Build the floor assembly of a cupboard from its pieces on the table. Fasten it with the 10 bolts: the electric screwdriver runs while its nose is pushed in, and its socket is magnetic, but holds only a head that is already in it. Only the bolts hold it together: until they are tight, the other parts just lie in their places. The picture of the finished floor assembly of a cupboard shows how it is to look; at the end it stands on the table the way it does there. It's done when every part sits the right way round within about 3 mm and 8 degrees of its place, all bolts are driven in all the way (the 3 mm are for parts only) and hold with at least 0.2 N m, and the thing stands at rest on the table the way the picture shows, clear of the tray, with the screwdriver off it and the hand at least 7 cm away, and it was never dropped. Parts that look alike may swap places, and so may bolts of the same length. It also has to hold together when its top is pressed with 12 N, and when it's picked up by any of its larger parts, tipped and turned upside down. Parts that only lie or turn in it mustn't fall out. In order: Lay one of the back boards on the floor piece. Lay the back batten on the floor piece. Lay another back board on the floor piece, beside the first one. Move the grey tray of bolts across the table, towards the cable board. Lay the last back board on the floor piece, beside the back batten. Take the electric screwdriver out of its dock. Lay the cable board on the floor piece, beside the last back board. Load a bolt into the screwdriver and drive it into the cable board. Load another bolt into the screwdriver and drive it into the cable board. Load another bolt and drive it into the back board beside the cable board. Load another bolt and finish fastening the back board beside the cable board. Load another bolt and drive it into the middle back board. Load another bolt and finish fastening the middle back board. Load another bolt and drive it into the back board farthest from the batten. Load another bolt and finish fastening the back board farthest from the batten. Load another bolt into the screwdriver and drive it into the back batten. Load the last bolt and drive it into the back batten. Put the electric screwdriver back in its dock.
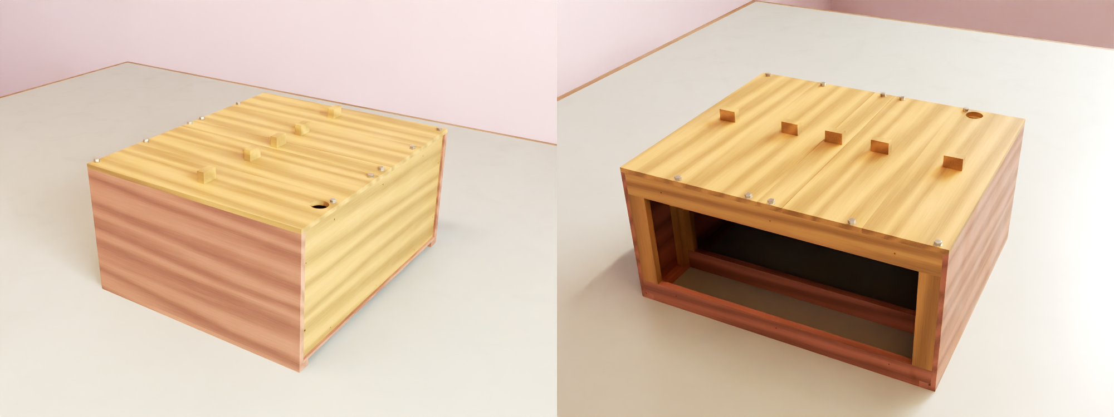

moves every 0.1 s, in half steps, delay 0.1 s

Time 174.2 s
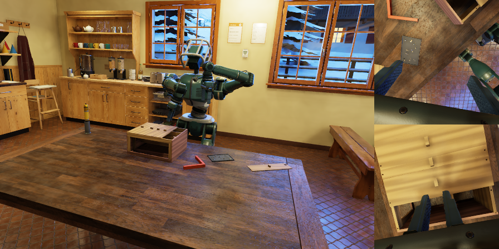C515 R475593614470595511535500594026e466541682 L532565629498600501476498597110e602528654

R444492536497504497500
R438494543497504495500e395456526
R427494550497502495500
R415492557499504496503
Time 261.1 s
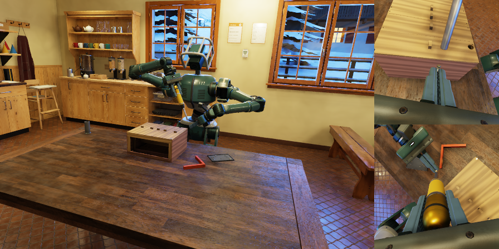C515 R493554617540589478422521441031e413527673 L511600607430559539548498588002e615563622

R514528494
R511522497
R507514498
R502506499503510497500
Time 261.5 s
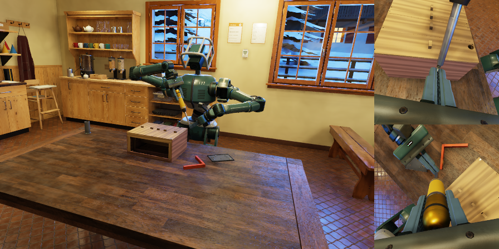C515 R495559616540589478422521441031e414529671 L511600607430559539548498588002e615563622

R500502500510528493500 L500498500
R499500502518542488500
R499500502520546487500
R502500501520546489500
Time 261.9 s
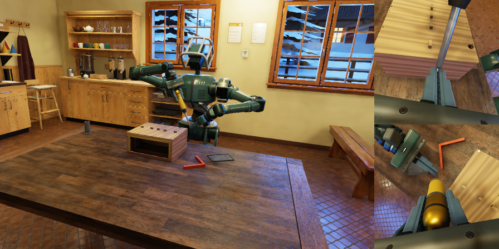C515 R495559616541589478412532466031e413528672 L511600606430560539548498588002e615563622

R502500501522546490500
R502500501522546490500e503484505
R500500500520546489500
R499500502520546489500
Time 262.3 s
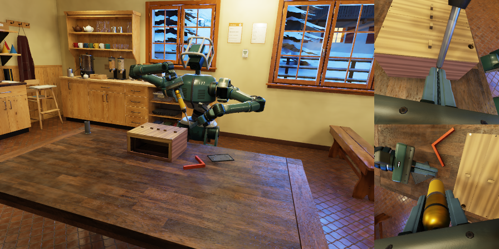C515 R495559615540589478409541503031e414525673 L511600606430560539548498588002e615563622

R499500502520546489500
R502500501520546489500
R502500501522546490500
R502498501517536492500
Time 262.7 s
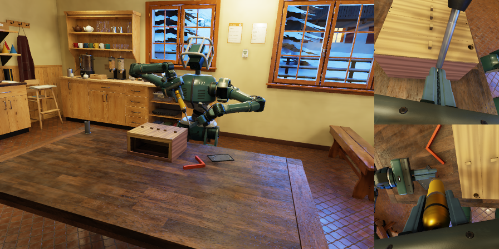C515 R495559614540589477420546539031e414523674 L511600607430560539548498588002e615563622

R500498500
R500498500502504499500
R498496501
hold
